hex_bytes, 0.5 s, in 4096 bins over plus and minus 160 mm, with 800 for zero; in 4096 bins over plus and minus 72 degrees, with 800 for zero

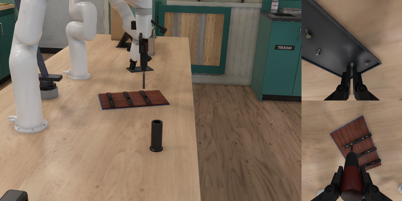R -25 341 1535, 1 100 0, -22 0 -97, 34. L -100 562 2011, -22 97 13, -40 4 -92, 5. Camera 593, 1 37 93, 100 -2 0

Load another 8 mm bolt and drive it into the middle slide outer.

800800800800800800FFF826807815800800800EAF
